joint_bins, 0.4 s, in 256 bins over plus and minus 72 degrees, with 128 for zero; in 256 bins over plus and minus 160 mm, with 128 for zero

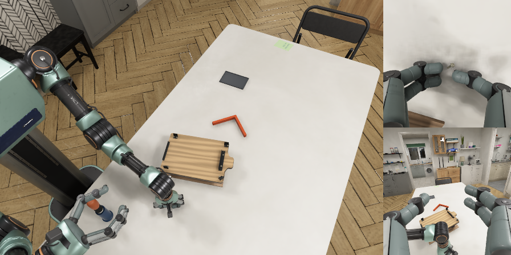R joints 49 -1 84 81 -82 45, 633 -2 507, 20 98 -1, 98 -20 -2, 56, tips 0 -37 146, 12 36 147, -12 36 147. L joints 42 -9 46 -7 -87 49, 618 154 5, 0 1 -100, -73 -68 -1, 13, tips 0 16 129, 12 -14 130, -12 -15 131. Torso joints 713. Base. Camera 916 -43 1088, -33 45 -83, 85 53 -5

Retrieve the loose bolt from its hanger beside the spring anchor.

128 128 128 128 128 128 114 128 128 128 128 128 128 128 128 128 127 128 133 128 124 128 23 128 128 128 128 128 128 128 129 128 128 128 128 128
